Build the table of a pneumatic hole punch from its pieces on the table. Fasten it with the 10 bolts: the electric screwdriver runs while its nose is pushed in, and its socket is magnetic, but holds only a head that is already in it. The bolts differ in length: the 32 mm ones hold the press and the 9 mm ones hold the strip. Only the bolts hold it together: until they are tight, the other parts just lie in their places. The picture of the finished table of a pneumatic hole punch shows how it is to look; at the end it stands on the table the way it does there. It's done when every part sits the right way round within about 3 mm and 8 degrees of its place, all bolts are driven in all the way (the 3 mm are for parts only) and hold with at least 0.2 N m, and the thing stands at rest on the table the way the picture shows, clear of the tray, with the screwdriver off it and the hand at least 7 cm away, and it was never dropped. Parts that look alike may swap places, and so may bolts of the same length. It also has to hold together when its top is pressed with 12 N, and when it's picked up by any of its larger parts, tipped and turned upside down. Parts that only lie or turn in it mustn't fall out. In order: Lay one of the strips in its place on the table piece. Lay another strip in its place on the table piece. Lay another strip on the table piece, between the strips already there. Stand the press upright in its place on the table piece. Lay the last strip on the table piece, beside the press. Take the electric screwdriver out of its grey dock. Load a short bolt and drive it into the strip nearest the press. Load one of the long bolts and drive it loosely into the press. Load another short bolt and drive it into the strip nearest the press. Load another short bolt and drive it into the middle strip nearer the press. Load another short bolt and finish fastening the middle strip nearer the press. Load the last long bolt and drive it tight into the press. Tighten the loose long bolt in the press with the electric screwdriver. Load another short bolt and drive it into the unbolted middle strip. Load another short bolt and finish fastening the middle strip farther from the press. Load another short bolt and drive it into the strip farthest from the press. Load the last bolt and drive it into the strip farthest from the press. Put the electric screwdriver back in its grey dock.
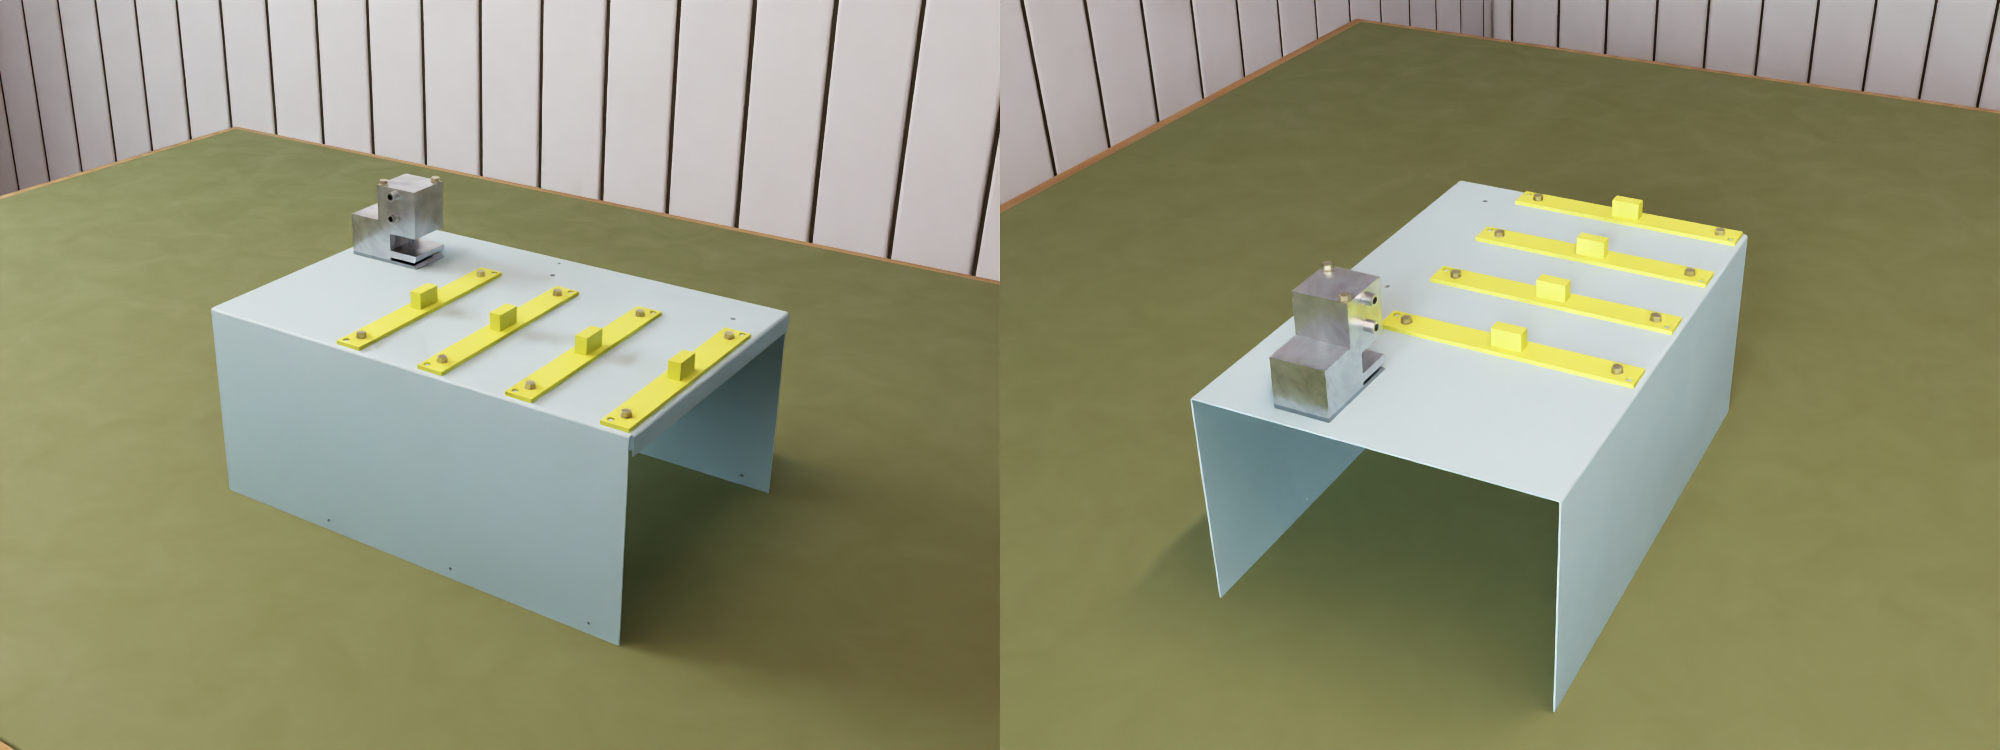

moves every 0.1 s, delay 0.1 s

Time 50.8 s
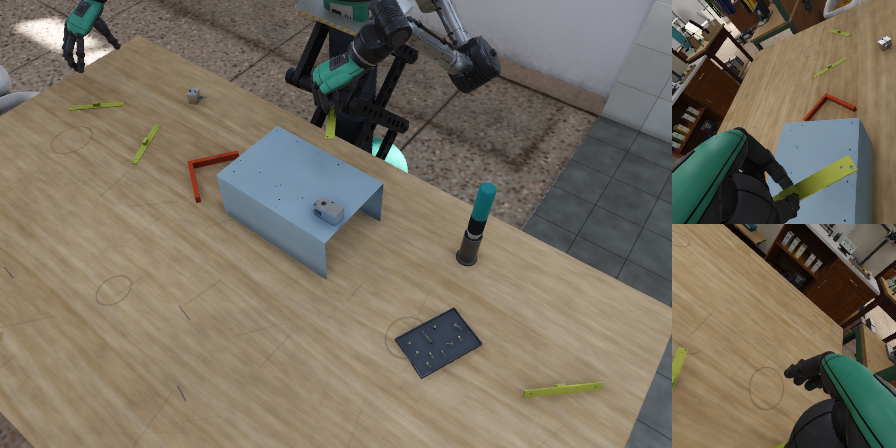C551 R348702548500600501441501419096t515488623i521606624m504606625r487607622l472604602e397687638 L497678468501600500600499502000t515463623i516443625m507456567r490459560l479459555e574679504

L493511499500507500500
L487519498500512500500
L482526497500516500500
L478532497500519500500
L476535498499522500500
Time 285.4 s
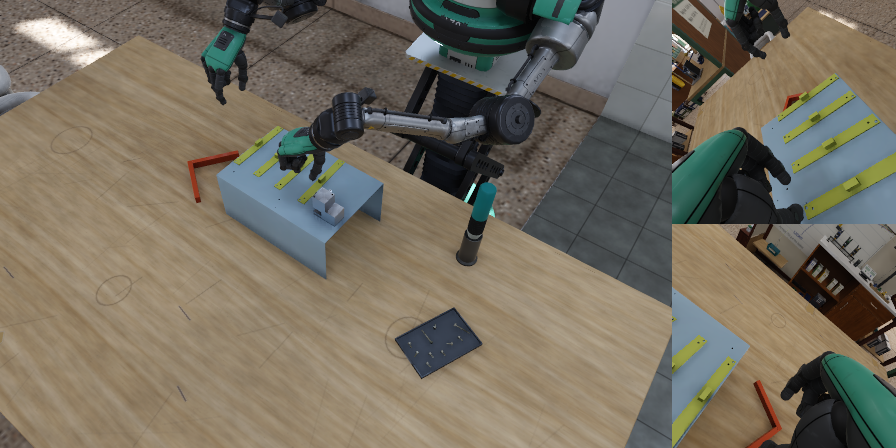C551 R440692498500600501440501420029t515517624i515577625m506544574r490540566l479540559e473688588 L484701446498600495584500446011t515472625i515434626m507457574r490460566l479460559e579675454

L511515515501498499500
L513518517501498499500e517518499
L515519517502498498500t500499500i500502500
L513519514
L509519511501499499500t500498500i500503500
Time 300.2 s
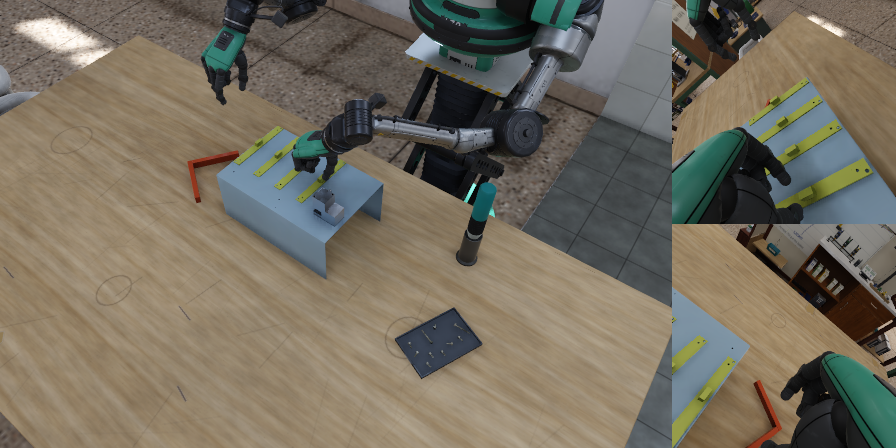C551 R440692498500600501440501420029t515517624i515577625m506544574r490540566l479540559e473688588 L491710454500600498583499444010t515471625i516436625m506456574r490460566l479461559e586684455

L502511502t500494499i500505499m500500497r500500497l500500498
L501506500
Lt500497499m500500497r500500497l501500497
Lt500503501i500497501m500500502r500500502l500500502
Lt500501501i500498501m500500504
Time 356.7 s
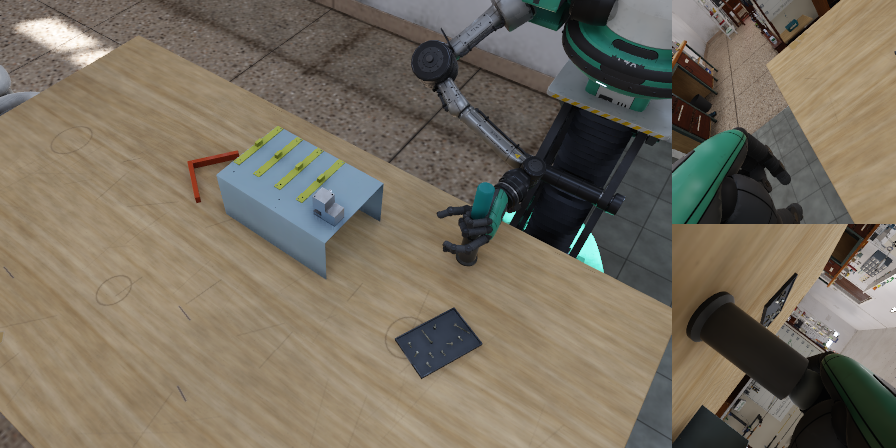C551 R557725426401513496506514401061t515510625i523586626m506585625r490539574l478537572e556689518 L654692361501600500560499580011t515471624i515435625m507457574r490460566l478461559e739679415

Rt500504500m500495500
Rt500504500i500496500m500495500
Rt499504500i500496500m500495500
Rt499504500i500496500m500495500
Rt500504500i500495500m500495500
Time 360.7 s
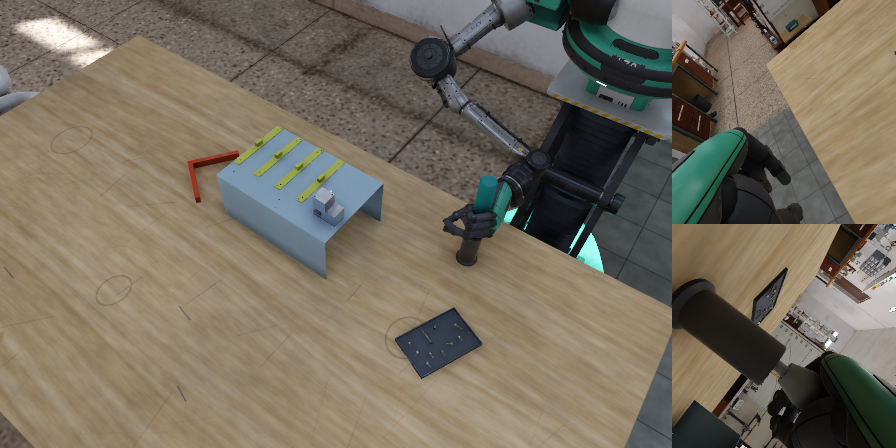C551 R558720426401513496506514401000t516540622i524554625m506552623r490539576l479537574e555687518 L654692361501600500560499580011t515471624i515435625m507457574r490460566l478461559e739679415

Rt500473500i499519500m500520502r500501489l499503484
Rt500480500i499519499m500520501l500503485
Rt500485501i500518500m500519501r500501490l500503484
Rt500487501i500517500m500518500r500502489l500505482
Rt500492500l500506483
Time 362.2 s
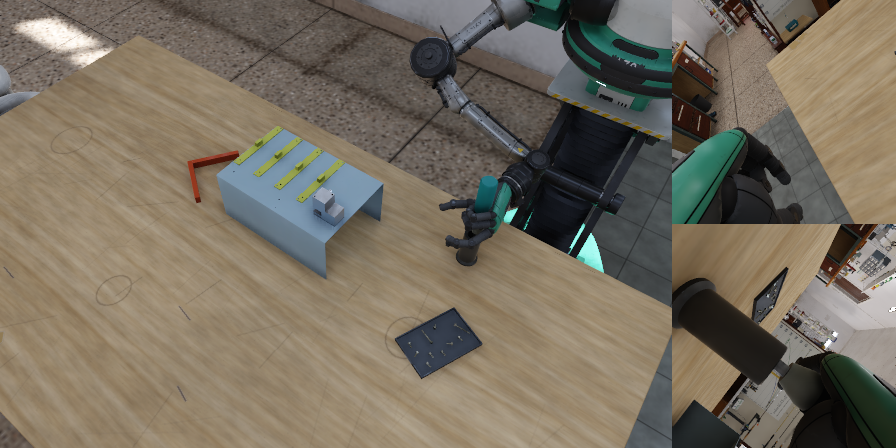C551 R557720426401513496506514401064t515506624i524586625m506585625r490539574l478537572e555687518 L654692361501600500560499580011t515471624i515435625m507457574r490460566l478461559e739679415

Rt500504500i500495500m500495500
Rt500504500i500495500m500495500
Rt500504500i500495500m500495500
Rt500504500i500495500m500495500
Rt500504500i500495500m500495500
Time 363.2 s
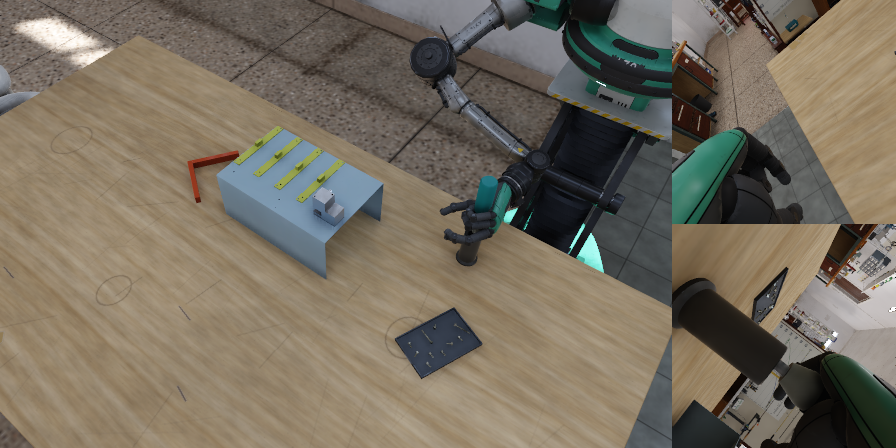C551 R557720426401513496506514401037t515518624i524571626m506570625r490539574l478537572e555687518 L654692361501600500560499580011t515471624i515435625m507457574r490460566l478461559e739679415

Rt500505500i500494500m500495500
Rt500505500i500494500m500495500
Rt500505500i500494500m500495500
Rt500505500i500494500m500495500
Rt500505500i500494500m500495500
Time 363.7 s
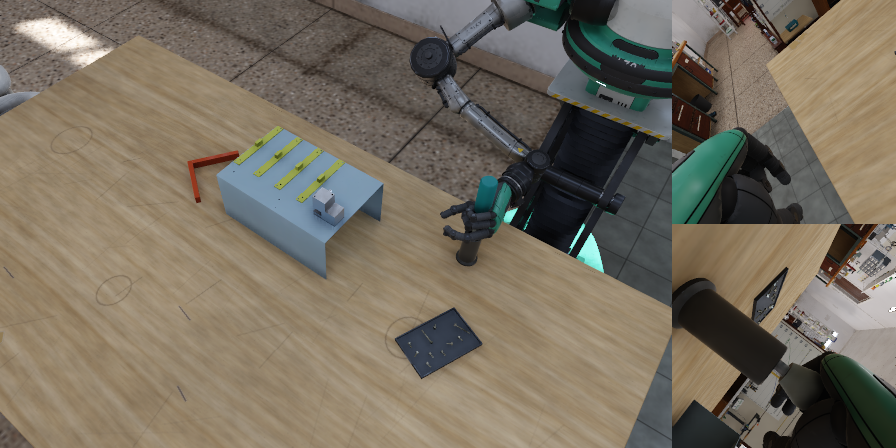C551 R557720426401513496506514401021t515525625i524561626m506562625r490539574l478537572e555687518 L654692361501600500560499580011t515471624i515435625m507457574r490460566l478461559e739679415

Rt500506500i500494500m500495500
Rt500505500i500494500m500495500
Rt500506500i500494500m500495500
Rt499500500m500495500
Rt500510497i498495498m500496498
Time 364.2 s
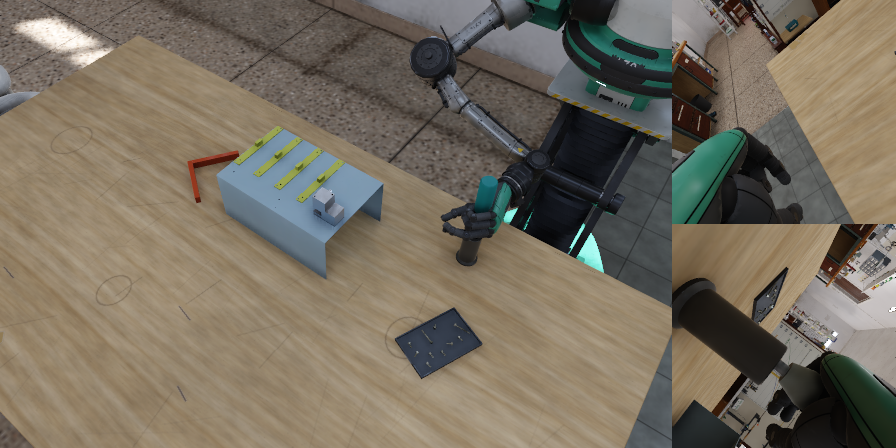C551 R557720426401513496506514401006t515533625i524553626m506554626r490539574l478537572e555687518 L654692361501600500560499580011t515471624i515435625m507457574r490460566l478461559e739679415

Rt502523490i497489494m499491494l501502488
Rt505535482i496485491m498487490
Ri496486492m499488492
Rt505528485i496485492m498488493
Ri497483492
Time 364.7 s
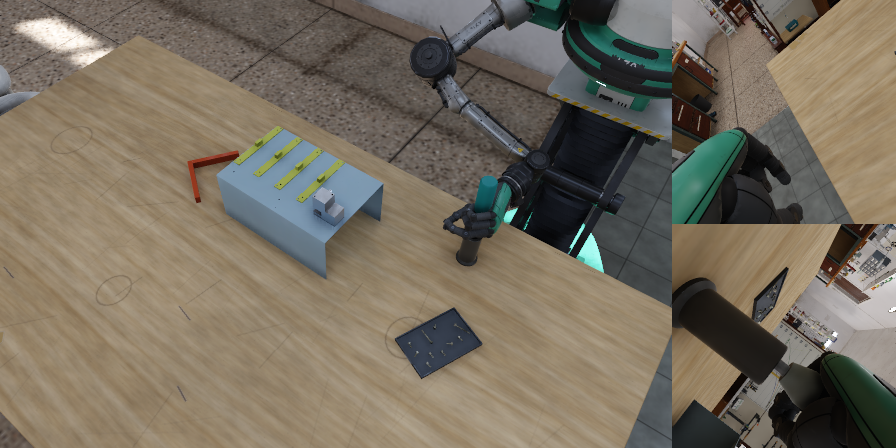C551 R557720426401512496506514401000t515544621i522549624m506548622r490539574l479537572e555687518 L654692361501600500560499580011t515471624i515435625m507457574r490460566l478461559e739679415

hold
R500499500500500500500t504527485i495482492m498487493
Rt504528485
hold
Rt505530484i494482491m498487492
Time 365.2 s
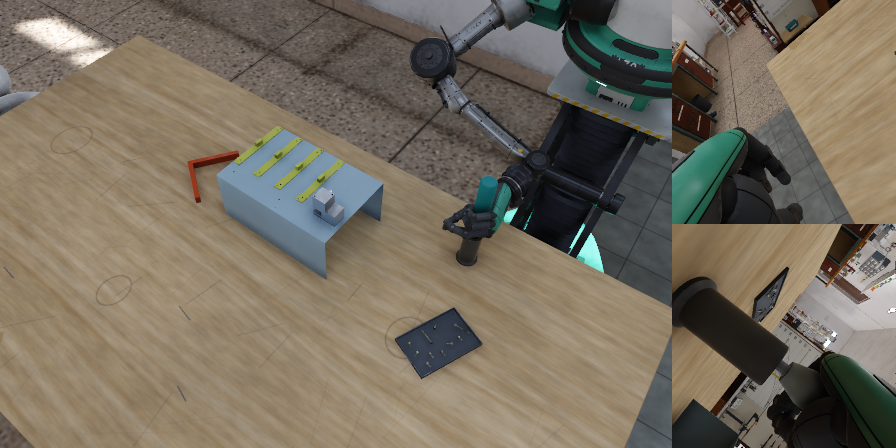C551 R557720426401511496506514401000t515544621i523548625m506547622r490539574l479537572e555687518 L654692361501600500560499580011t515471624i515435625m507457574r490460566l478461559e739679415

hold
R501499501t505530483
Rt505531483m498486492
R501499500500500498500i493482491
R501495500
R501488501i492481490m498486491
R501481500t505531482m498486491
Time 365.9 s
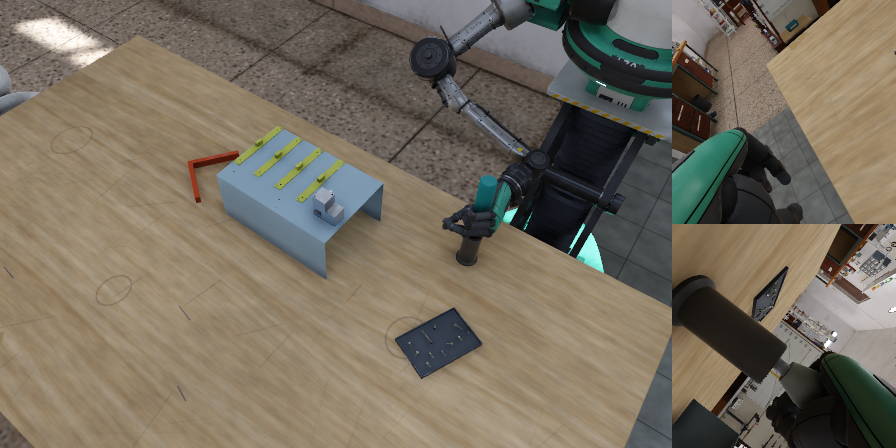C551 R557719426401512496506514401000t516545622i524548625m506546623r491539574l479537572e555686518 L654692361501600500560499580011t515471624i515435625m507457574r490460566l478461559e739679415

R501478499
R502476500
R501475502
R501475502
R500476501t506532482
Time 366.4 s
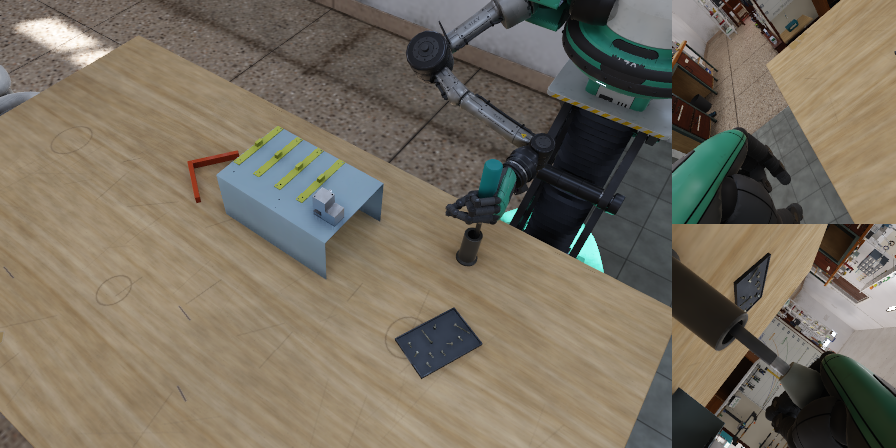C551 R557709426401512496506514401000t516545622i524547625m506546623r491539574l479537572e553683518 L654692361501600500560499580011t515471624i515435625m507457574r490460566l478461559e739679415

R500479500e495491498
R500482501
R500487501t506532481
R500493501
hold
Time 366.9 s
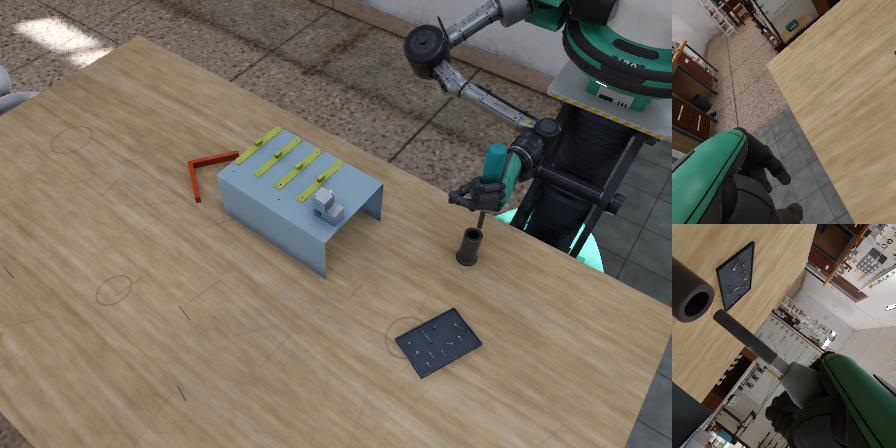C551 R557700427401513496506514401000t516545622i525547625m506546623r491539574l479537572e551680518 L654692361501600500560499580011t515471624i515435625m507457574r490460566l478461559e739679415

hold
hold
hold
hold
R500499500
hold
Rt507532481
Ri492481490
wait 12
Rt508533480
hold
hold
hold
hold
hold
hold
hold
hold
hold
R500497500
R500491500
R501482500
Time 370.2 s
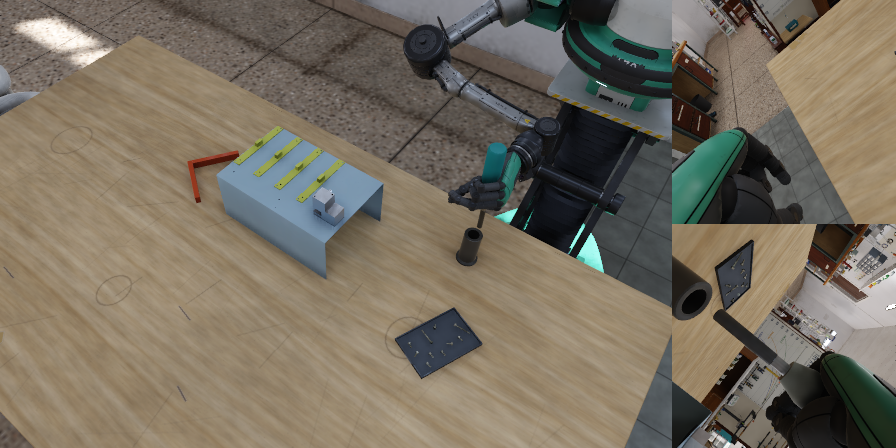C551 R557699426401513496506514401000t516545622i524547625m506546623r491539574l479537572e551680518 L654692361501600500560499580011t515471624i515435625m507457574r490460566l478461559e739679415

R502471500
R502462500
R501457501e494484494
R499455502
R499454500i492480489
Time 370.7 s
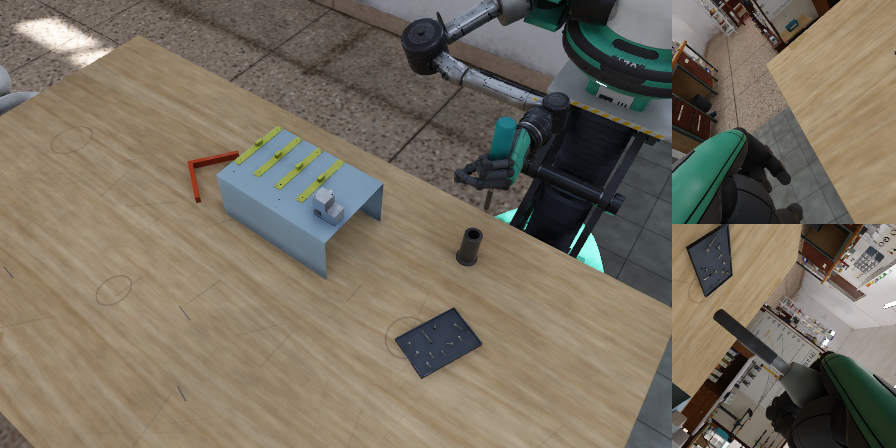C551 R557682427401513496506514401000t516545622i524547625m506546623r491539574l479537572e549675516 L654692361501600500560499580011t515471624i515435625m507457574r490460566l478461559e739679415

R499458499
R500468499t509533479
R501479499
R501489500
Rt509533480
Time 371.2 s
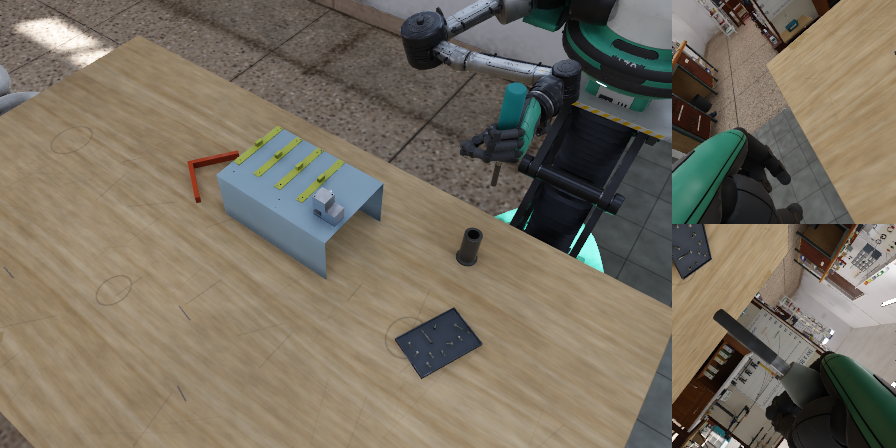C551 R557666426401513496506514401000t516546622i524548625m506546623r491539574l479537572e547669513 L654692361501600500560499580011t515471624i515435625m507457574r490460566l478461559e739679415

hold
Rm498486491
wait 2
B503494500
B508482500
B514468500
B519456499
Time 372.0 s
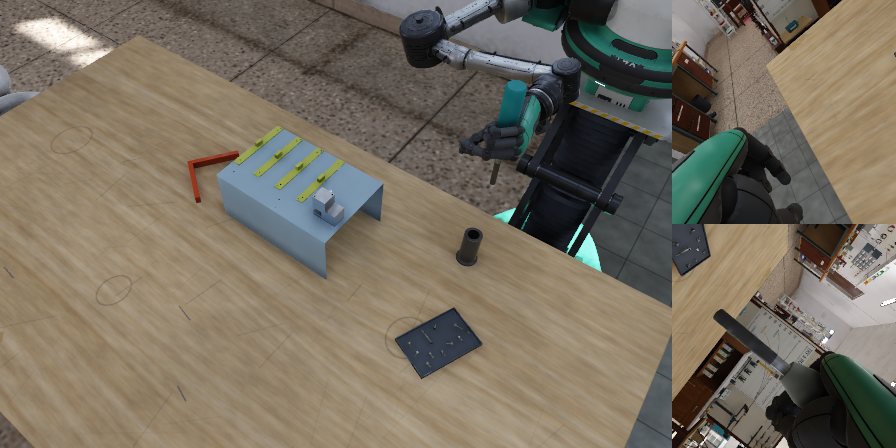C551 R556665426401512496506515401000t516546622i524548625m506545623r491539574l479537572e544669513 L653692362500600500560500580011t515471624i515435625m507457574r490460566l478461559e735679415

B523448499
B525445499
B525446499
B523450500
B519458500
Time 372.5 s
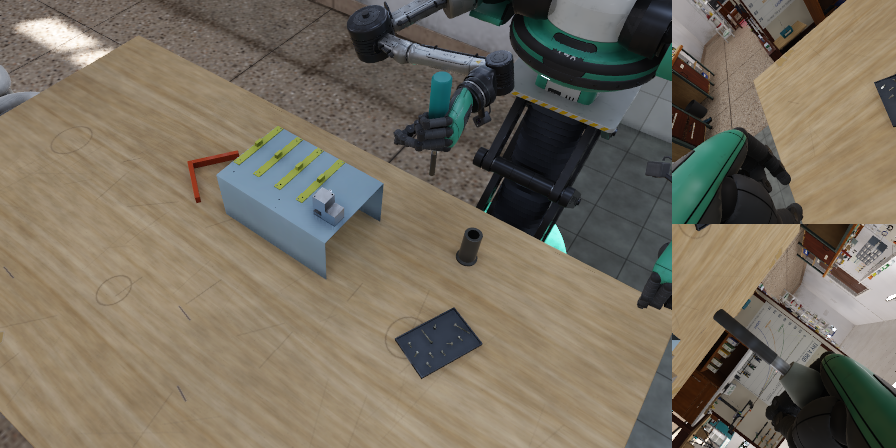C551 R525666433401513496506514401000t516546622i524548625m506545623r491539574l479537572e517669520 L622692368501600500560499580011t515471624i515435625m507457574r490460566l478461559e708679421

B513470500
B507484499
Rt509533479
hold
hold
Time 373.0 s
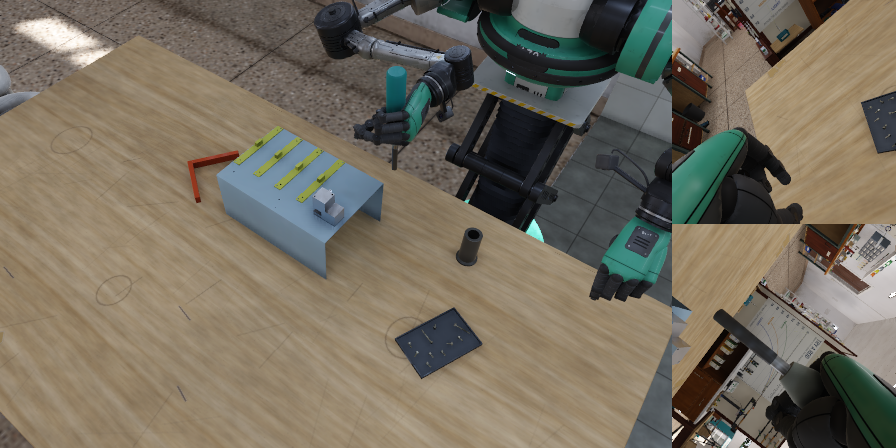C551 R511666437401513496506514401000t516546622i524548625m506545623r491539574l479537572e502669523 L608692371501600500560499580011t515471624i515435625m507457574r490460566l478461559e693679424

Rt510533479
hold
hold
hold
Ri491478488
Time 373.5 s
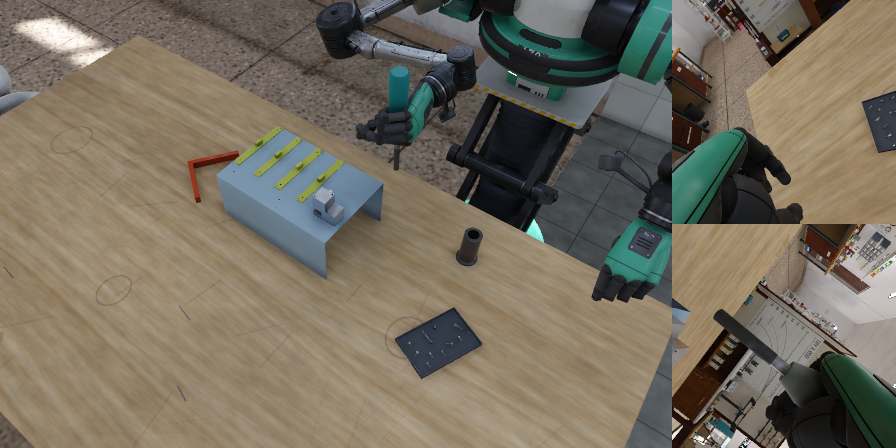C551 R511666437401513496505514401000t516546621i525548625m506542622r491539574l479537572e503669523 L608692371501600500560499580011t515471624i515435625m507457574r490460566l478461559e693679424

hold
hold
hold
hold
R501503500e502512500 L501504500
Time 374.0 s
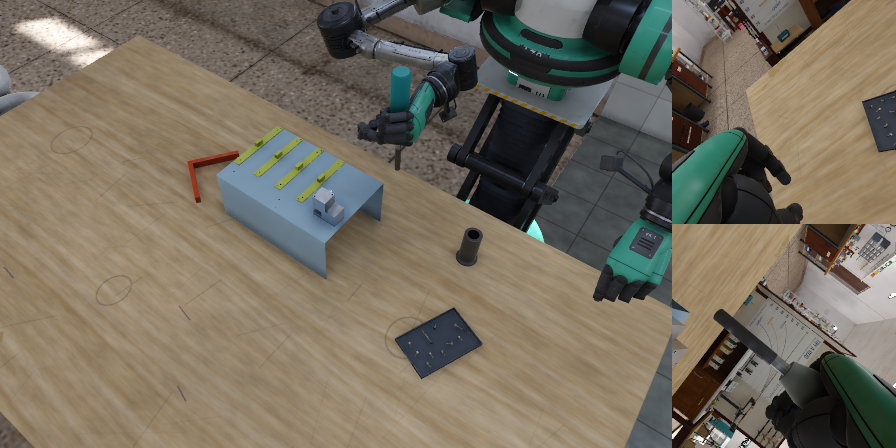C551 R512666436401513496505514401000t516546621i525548625m505541621r491539574l479537572e503669523 L609692371501600500560499580011t515471624i515435625m507457574r490460566l478461559e693679424

R500511500t510531481m499494496e504528499 L500512500e500511499
R500520499501500499500e505541497 L500520500e499520497
R499526499e504548494 L500526500501500499500e500527496
R500529499e504553493 L500530499e500531495
R500532500500500499500i491477487e503557491 L500532500e501534494
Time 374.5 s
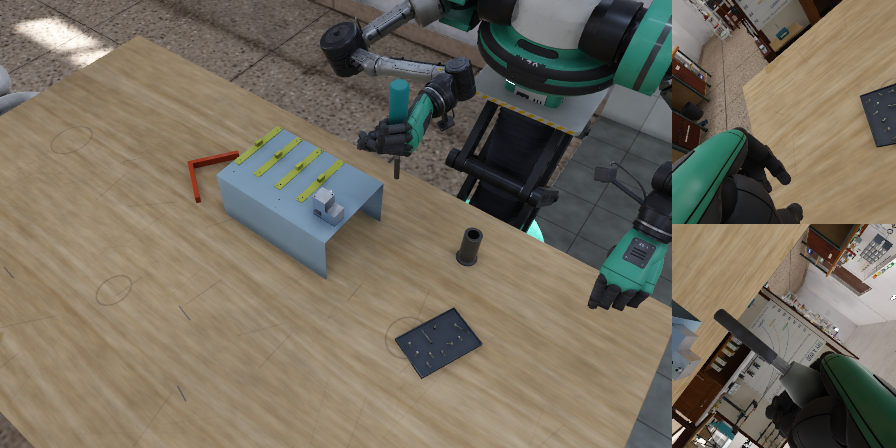C551 R512674436401513496506515401000t516548621i525548625m505538619r491539574l479537572e505683522 L609700371501600501560499580011t515471624i515435625m507457574r490460566l478461559e694687424

R501532500e502558488 L500532500e502536493
R501530501e500557486 L500531501e503536491
R500526501e498555483 L500527501e504533489
R500520502t511531480e497549482 L501520501e505528488
R501512502e497541481 L501513501499500501500e506521488
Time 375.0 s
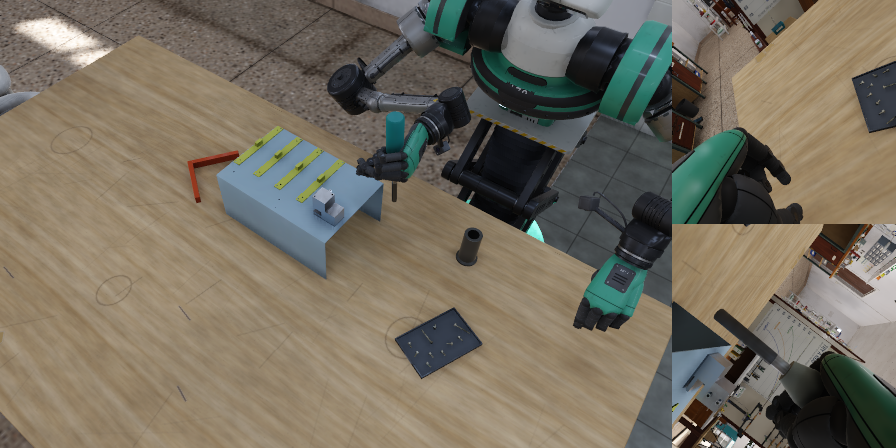C551 R512690436401514497505515401000t516548621i524548625m505538619r491539574l479537572e509710521 L609717371502600501560498580011t515471624i515435625m507457574r490460566l478461559e693703423

R501503502499500501500e499530484 L501504501e505512490
L501499501
R501497501
hold
R501501502500500499500 L501501502
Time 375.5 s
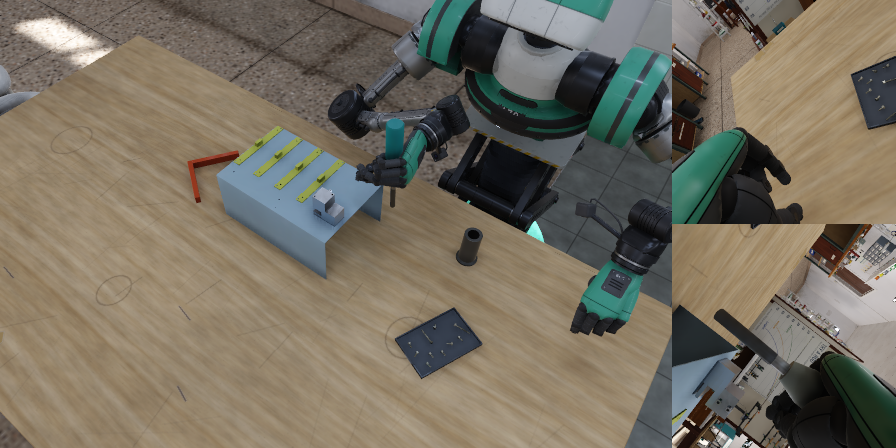C551 R512693436401512497505514401000t516548621i524548625m505538619r491539574l479537572e509722515 L609719371501600500560500580011t515471624i515435625m507457574r490460566l478461559e695708420

hold
hold
hold
hold
hold
